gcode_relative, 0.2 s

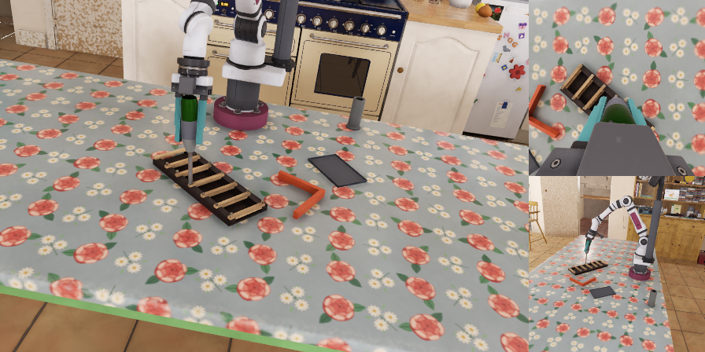R 450 -48 142, 29 6 -95, -8 -99 -8, 37. Camera 1395 191 644, -86 -6 -51, -13 98 12

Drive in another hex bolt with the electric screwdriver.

G91 G1 X-5.8 Y-6.8 Z-1.0 A3.4 B-2.9 C0.0 S0.4
